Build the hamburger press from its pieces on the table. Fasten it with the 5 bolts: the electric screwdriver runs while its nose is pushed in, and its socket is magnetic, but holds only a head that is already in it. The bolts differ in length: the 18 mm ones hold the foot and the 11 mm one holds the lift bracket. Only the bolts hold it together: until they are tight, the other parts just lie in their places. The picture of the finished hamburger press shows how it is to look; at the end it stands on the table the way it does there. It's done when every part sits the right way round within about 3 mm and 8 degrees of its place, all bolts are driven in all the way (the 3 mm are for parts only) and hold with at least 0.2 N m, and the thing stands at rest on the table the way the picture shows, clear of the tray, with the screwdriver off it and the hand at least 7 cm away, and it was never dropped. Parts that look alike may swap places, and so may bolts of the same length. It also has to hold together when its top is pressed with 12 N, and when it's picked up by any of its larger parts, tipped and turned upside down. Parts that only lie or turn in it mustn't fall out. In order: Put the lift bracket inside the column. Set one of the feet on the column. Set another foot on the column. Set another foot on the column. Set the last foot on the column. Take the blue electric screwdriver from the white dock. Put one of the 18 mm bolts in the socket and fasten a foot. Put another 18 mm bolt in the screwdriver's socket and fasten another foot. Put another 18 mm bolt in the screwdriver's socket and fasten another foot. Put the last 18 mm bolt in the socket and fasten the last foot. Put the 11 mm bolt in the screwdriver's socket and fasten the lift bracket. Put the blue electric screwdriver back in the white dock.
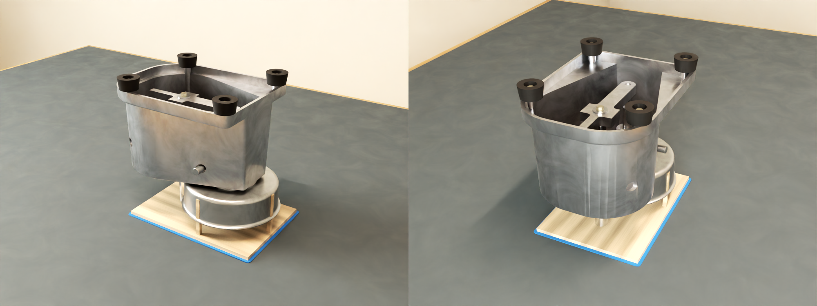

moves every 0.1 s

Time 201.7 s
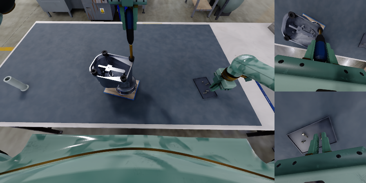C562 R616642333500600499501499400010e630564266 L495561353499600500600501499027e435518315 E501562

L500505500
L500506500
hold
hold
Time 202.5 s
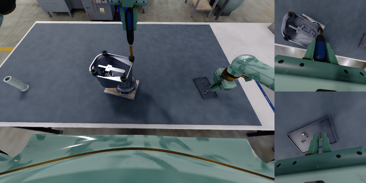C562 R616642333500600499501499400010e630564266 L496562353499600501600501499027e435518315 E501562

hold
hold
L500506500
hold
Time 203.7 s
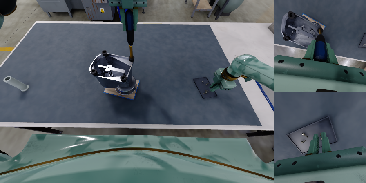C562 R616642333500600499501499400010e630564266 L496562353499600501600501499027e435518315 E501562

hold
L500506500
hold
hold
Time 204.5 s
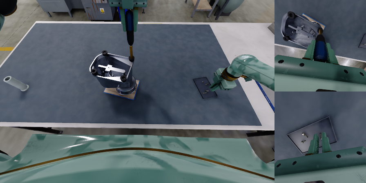C562 R616642333500600499501499400010e630564266 L496563353499600500600501499028e435519315 E501562

hold
hold
Le500516503
hold
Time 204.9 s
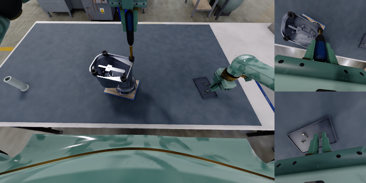C562 R616642333500600499501499400010e630564266 L496563353499600501600501499028e435521316 E501562

hold
hold
L500505500
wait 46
R498503500 L500500500
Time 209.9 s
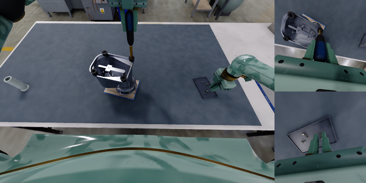C562 R616642333500600499501499400010e630564266 L496563353499600500600501499028e435522316 E501562

R497507500500499500500 L500493500
R496509500500498500500 L500481499
R496509499 L503469497
R497508498 L517470488
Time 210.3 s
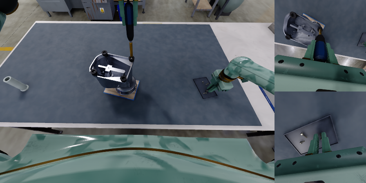C562 R614646333500600499503499400010e629566266 L496555352500600500600500499028e437517314 E501562

R499507499 L531480479
R500506500 L538491475
R500505500 L538499475
L533504477
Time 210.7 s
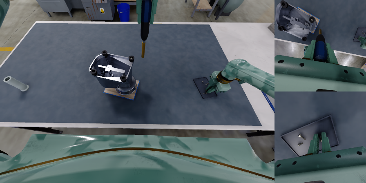C562 R614648333500600499503499400010e628567267 L511551343499600500600501499028e447512313 E501562

R500501499500499500490 L526503481
L518501488
R500501500500500500500 L510500493
L504499497
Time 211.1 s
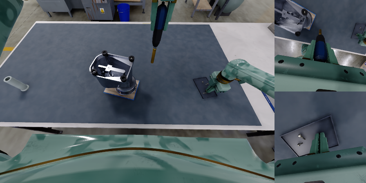C562 R614648333500600499504499400003e628567267 L519552338499600500600501499028e453511313 E501562

hold
hold
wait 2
R500499500
R500495500
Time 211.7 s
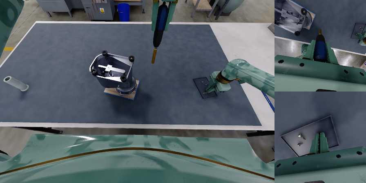C562 R614648333500600499503499400003e628567267 L520552337500600500600500499028e453511312 E501562

R499487499500500501500 L500499500
R496475499500500504500
R490465500499500508500
R480462501499500513500
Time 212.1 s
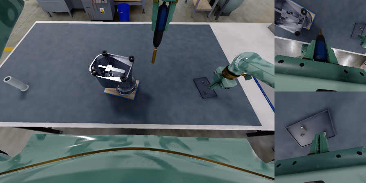C562 R611637333492600499503499400003e631563265 L520552337500600500600500499028e454511313 E501562

R469462503499499517500
R460467504498499519500
R456472505498499520500
R455476505498499522500
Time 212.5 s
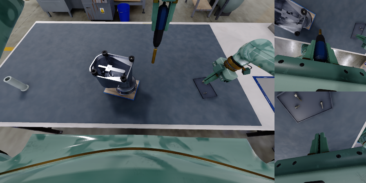C562 R594623335465593496505498400003e631560267 L520552337500600500600500499028e454511312 E501562

R455478505499499523500 L500499499
R454480506499499523500
R453482506499499523500
R454483506498500523500
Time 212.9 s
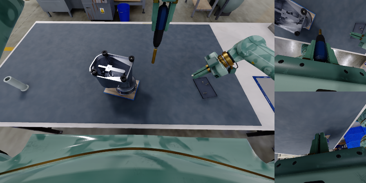C562 R576616337439579494507498400003e628563270 L520552337500600500600500499028e454511313 E501562

R455483505498500524500
R455482504499500524500
R455482503500500522500
R454481503499500521500
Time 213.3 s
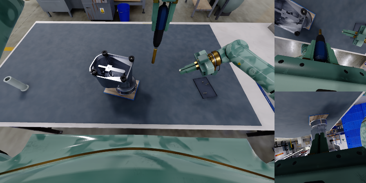C562 R554607339414550492508499400003e623570274 L520552337500600500600500499028e453511313 E501562

R454481504499500521500
R453482503499500520500
R453484500500500518500
R455487498500500515500e475527503
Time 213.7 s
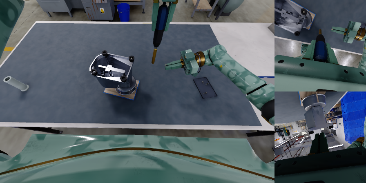C562 R534600340403523492509500400003e614579277 L520552337500600500600500499028e454511312 E501562

R460489497500500512500
R468493498500500507500
R476495498
R483497498
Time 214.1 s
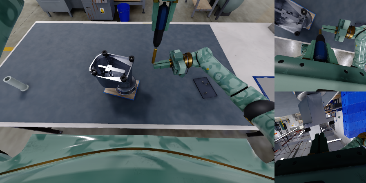C562 R522597340402515491509500400003e606586278 L520552337500600500600500499028e454511312 E501562

R490498499
R495499499
hold
hold
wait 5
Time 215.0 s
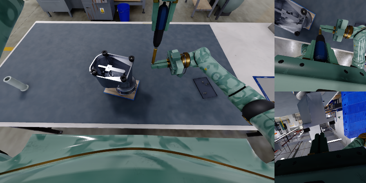C562 R519597339402515491509500400003e605586279 L520552337500600500600500499028e454511312 E501562

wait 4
L500500500
L499502502
L499504504
L499504504
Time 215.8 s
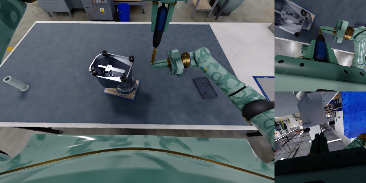C562 R519597339402515491509500400003e605586279 L520554338500600500600500499028e454512313 E501562

L499505502
L500505501500501500500
L499503501500513500500
L499501500500528500500
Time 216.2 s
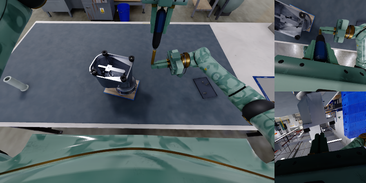C562 R519597339402515491509500400003e605586279 L520556339500600500599500485028e454515314 E501562

L498501499500535500500
L499500499500536500500
L500500499500536501500
L502501499500536501500
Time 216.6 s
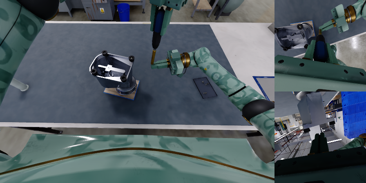C562 R519597339402515491509500400003e605586279 L520556339499600500576501435028e455520315 E501562

L502501500500537500500
R500498500 L501501501500537500500
L500500501500536499500e500506501
L499499500500534499500e497499500
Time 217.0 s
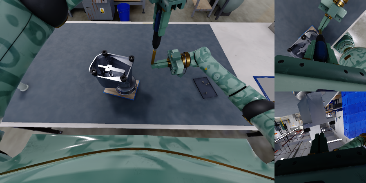C562 R519596339402515492509500400002e606586279 L520556339499600500531500405028e457524315 E501562

L498499499501511499500
L498498498501483500500
L499500499500467500500
L501499499500463501500
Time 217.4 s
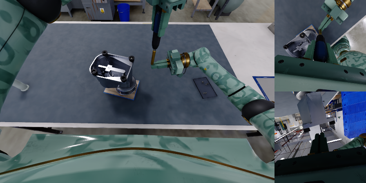C562 R519597339402515491509500400002e605586279 L520556340500600500554500416028e455522315 E501562

L501499499500463501500
L501499498501463500500
L500499498500464500500
L500499499500464500500
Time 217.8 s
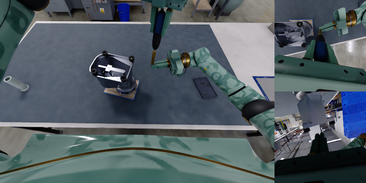C562 R519597339402515491509500400002e605586279 L520556339500600500587501451028e454516314 E501562

L500499500500463500500
L500499499500464500500
L500499499500476500500
hold
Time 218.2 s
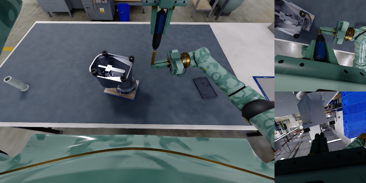C562 R519597340402515491509500400003e605586279 L520556339500600500600500498028e453511312 E501562

hold
hold
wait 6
R500499499500500500514
R500499499500500500509
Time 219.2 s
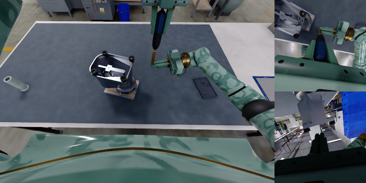C562 R519597339402515491509500400011e605586279 L520556339500600500600500498028e454511312 E501562

hold
hold
hold
hold
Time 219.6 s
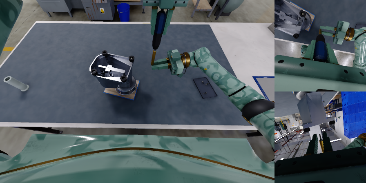C562 R519597339402515491509500400012e605586279 L520557339500600500600500498028e454511312 E501562

hold
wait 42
R502500500 L499497499
R507500500 L500492499
R515500500502500500500 L498485499
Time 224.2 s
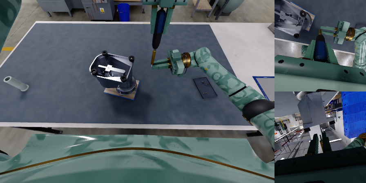C562 R520597340402515491509500400012e606586279 L520556339500600500600500498028e454510312 E501562

R525501501507499498500 L494475496
R533503501514497494500 L486471491
R536506500523495491500 L472476484
R537509499529492489500 L460485479
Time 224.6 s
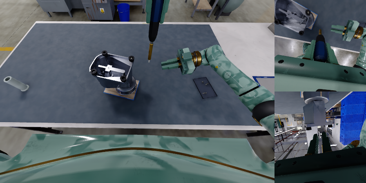C562 R532598340403522492512515402012e611583276 L515546337500600500600500498028e446504310 E501562

R535510497532490488500 L455493477
R535511497533488487500e511495493 L455500477
R534512496532485486500 L458506478
R533511496532483486503 L464512481
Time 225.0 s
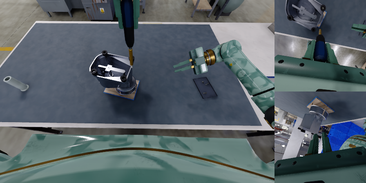C562 R549604339412546492537558428012e617580273 L495545326500600501600500498028e425502308 E501562

R532510496532481486500 L475518487
R531511494531479486495 L486520493
R531511494529477485500 L495515497
R531510493528475485500 L499508498
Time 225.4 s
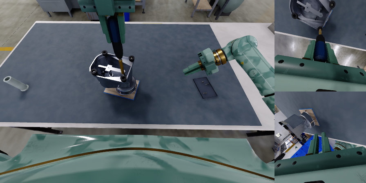C562 R563608337426567494566571476010e621577270 L487553323500600500600500498028e417507307 E501562

R530510492526474485500 L500503499
R529510493525472485500e503500493 L500500499
R529511494523470485500
R530513493521469485500
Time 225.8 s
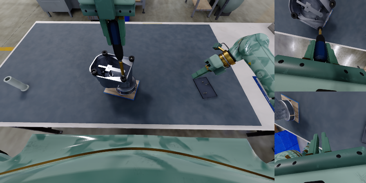C562 R577614334445583495578553533010e623577267 L487554323500600500600500498028e417508308 E501562

R532514493519469485500
R531514494516468485500
R530515494514467484500e499506494
R529516494513467484500
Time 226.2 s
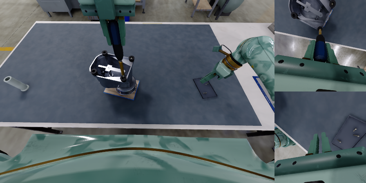C562 R591620332467594497559523577010e624578263 L487554323500600500600500498028e417508308 E501562

R528520493510467485500
R526524493508467485500
R522528495506469486500
R518529497504473487500e489517493
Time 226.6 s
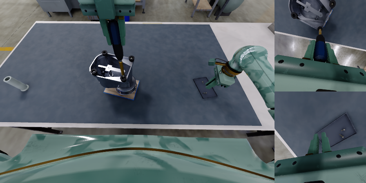C562 R602630329489599499517503599010e622582259 L487554323500600500600500498028e417507308 E501562

R511528498502479490500
R505524498501486493500
R502517499501493497500
R500511499
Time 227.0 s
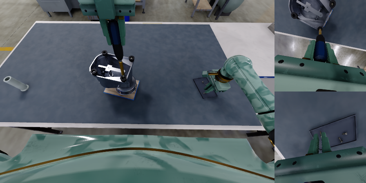C562 R606640329500600500494500600010e618587258 L487554323500600500600500498028e417507308 E501562

hold
R499501500
hold
hold
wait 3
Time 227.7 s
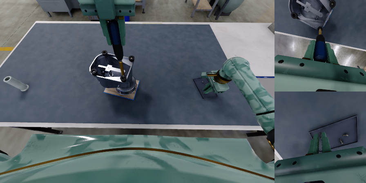C562 R606642329500600500494500600010e618588257 L487554323500600500600500498028e417507308 E501562

hold
L499500499
L499502499
L499503499
L500502499
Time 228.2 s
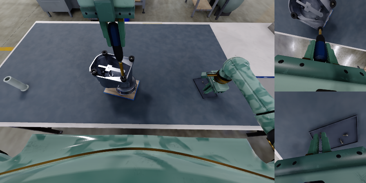C562 R606642329500600500494500600010e618588257 L487555322500600500600500498028e417508308 E501562

L500502499
L499503499
L499503499
L499503499
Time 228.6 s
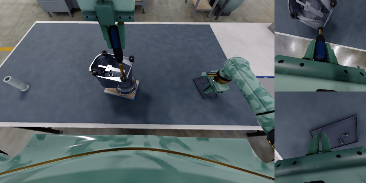C562 R606642329500600500494500600010e618588257 L487557322500600500600500498028e417509308 E501562

L500503499
L500503499
L500504498
L500503498
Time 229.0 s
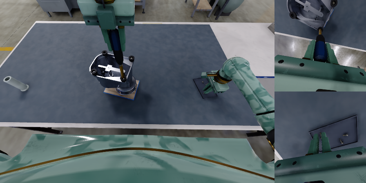C562 R606642329500600500494500600010e618588257 L487559322500600500600500498028e416511309 E501562

L500503499
L500504500
L500504500
L500503499
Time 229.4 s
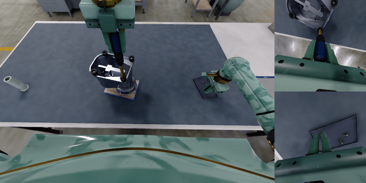C562 R606642329500600500494500600010e618588258 L487560322500600500600500498028e416512309 E501562

L500504499
L500505499
L500498500
hold
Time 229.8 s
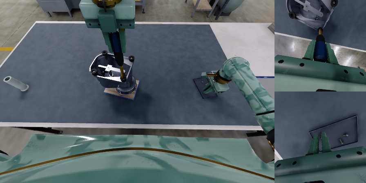C562 R606642329500600500494500600010e618588258 L487560322500600500600500498028e416512309 E501562

hold
hold
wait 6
L500502499
L500504499
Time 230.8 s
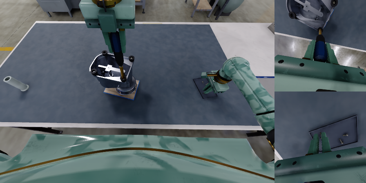C562 R606642329500600500494500600010e618588258 L487560322500600500600500498028e416512309 E501562

hold
L500504500
L500504500
L500504500
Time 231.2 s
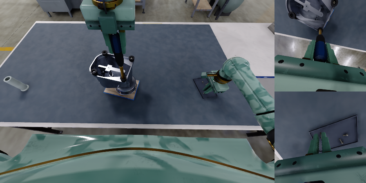C562 R606642329500600500494500600010e618588258 L487561322500600500600500498028e416512309 E501562

L500504500
L500505500
hold
hold
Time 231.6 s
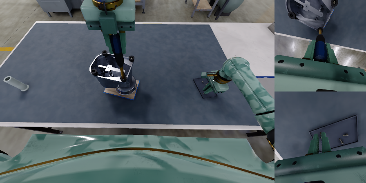C562 R606642329500600500494500600010e618588258 L487561322500600500600500498028e417512309 E501562

L500505500
hold
hold
hold
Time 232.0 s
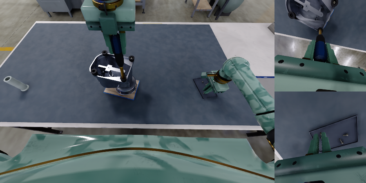C562 R606642329500600500494500600010e618588258 L487562322500600500600500498028e417513309 E501562

L500505500
hold
hold
hold
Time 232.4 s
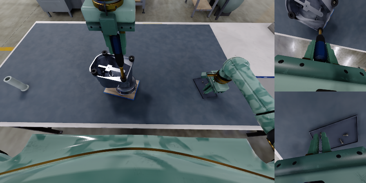C562 R606642329500600500494500600010e618588258 L487562322499600500600501498028e417513310 E501562

L500505500
hold
hold
hold
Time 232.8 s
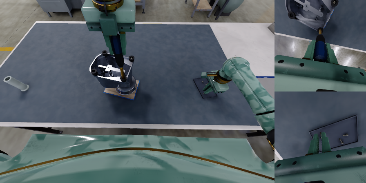C562 R606642329500600500494500600010e618588258 L487562322499600500600501498028e417513310 E501562

L500505499
hold
hold
L500505500
